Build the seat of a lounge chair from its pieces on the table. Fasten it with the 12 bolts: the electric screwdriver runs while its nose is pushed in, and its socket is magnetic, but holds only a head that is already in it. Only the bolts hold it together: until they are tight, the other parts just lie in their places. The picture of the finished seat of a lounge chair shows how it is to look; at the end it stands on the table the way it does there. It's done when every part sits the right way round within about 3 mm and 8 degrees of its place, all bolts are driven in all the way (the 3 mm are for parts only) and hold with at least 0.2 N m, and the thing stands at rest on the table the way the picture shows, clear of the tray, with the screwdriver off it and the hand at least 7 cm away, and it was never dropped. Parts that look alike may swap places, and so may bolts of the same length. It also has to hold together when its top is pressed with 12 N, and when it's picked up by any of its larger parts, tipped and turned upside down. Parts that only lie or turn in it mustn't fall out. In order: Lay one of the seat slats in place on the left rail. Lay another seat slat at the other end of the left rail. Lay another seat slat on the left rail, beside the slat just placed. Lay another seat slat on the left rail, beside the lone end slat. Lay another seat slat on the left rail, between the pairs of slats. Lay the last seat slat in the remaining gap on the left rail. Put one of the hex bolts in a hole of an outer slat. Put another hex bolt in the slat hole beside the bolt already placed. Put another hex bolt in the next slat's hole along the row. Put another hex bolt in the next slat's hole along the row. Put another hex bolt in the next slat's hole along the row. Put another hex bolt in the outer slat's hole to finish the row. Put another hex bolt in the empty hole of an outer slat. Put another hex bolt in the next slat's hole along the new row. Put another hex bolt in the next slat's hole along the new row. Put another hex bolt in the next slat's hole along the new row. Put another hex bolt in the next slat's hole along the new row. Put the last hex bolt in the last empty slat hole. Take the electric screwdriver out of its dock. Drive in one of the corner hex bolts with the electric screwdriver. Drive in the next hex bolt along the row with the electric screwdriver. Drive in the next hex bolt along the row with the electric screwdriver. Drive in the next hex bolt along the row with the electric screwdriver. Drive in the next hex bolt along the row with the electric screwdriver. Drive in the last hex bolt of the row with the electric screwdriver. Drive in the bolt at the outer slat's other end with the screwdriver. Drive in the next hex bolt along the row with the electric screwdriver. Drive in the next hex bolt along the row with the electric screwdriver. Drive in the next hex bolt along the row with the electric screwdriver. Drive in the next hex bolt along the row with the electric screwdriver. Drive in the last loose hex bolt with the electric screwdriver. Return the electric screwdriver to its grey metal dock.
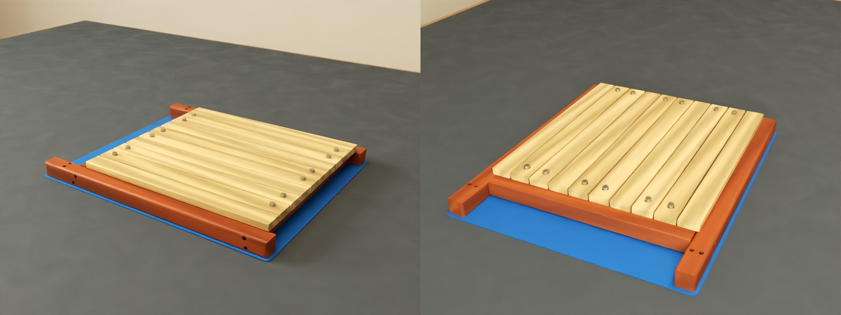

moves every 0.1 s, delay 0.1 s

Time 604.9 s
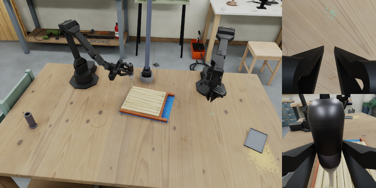C541 R483702539597520486487495401036 L596713478502600495557494418016

R495493516
hold
R500492504
hold
R501491502499499496500
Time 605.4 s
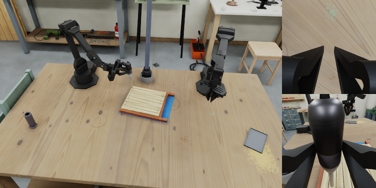C541 R481703543598514490490495401036 L596713478502600495557494418016

hold
hold
hold
R502492500
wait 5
R502492499
R501493497
R501495496499501497500
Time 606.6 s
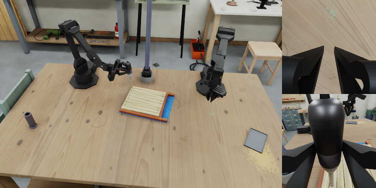C541 R481702544599513490491496401036 L596713478502600495557494418016

R501496495
R502496496500501497500
R502496499500500497500
R503495500
R505492499
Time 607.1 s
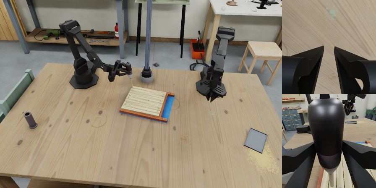C541 R481704543599513490491496401036 L596713478502600495557494418016

R506490499
R506490499
R507489499498499497500
hold
R506489499
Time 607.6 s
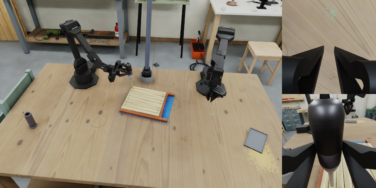C541 R482704543599513490490496401036 L596713478502600495557494418016

R506489499
hold
hold
R506489499
hold
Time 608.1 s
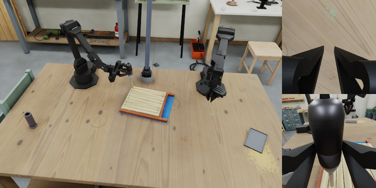C541 R482704543599514490490496401036 L596713478502600495557494418016

R507489499499500498500
R510490499499500500500
R512490499500500502500
R514490499500499504500
R515489499499499504500
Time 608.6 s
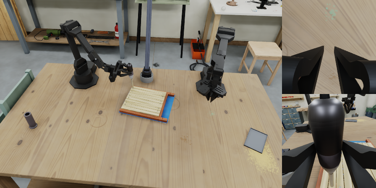C541 R484705542598517489490497401036 L596713478502600495557494418016

R515489500499499504500
R513489500499499503500
R510489501
hold
hold
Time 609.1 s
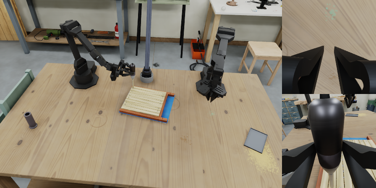C541 R487705541596525489490496401036 L596713478502600495557494418016

R505489502499499498500
hold
hold
hold
hold
hold
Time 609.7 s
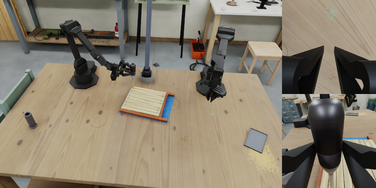C541 R487705541596526489490496401036 L596713478502600495557494418016

hold
hold
R503492502
R500498504499499498500
R498504504499499499500
R497508504500499500500
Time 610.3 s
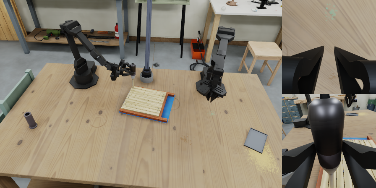C541 R487705542596525489490496401036 L596713478502600495557494418016

R497509503
R497508501501500502500
R497507499
R496507498501501502500
R496506497
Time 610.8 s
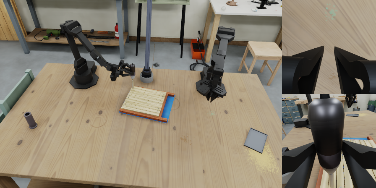C541 R487706542596524490491495401036 L596713478502600495557494418016

R496506498
R496507498
hold
hold
R497508499
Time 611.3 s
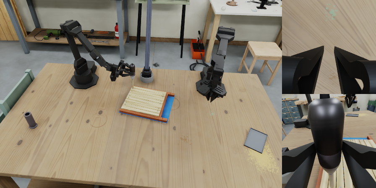C541 R486706542597524490491496401036 L596713478502600495557494418016

hold
hold
hold
R498507500
R498506500
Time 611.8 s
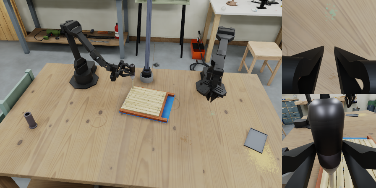C541 R486706542597524490490496401036 L596713478502600495557494418016

R499506500
hold
R499505500
R500504500
hold
